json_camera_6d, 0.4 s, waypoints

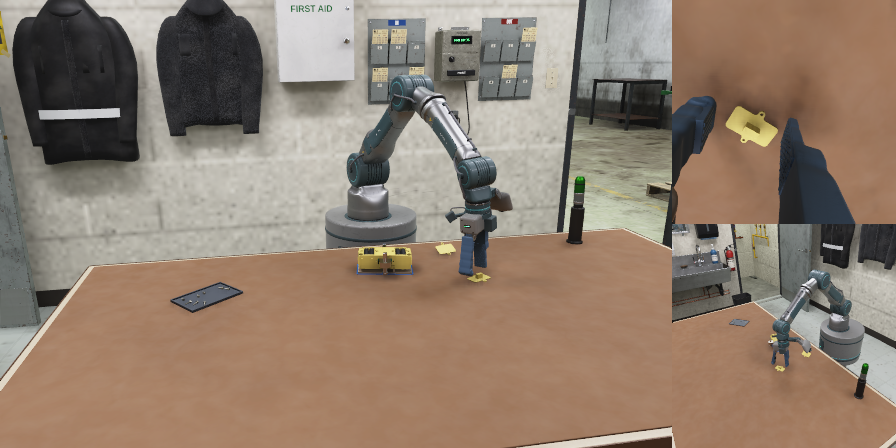R 383 104 1457, 12 94 32, 63 -32 71, 69. Base. Camera 550, -2 -96 -28
{"arm": {"position": [0.383, 0.104, 1.457], "rotation": [-0.766, -0.119, 0.631, 0.632, -0.318, 0.707], "gripper": 0.069}, "base": [0.000, 0.000, 0.000]}

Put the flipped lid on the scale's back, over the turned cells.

{"arm": {"position": [0.383, 0.090, 1.455], "rotation": [-0.767, -0.113, 0.632, 0.631, -0.318, 0.708], "gripper": 0.069}, "base": [-0.001, 0.001, 0.000]}
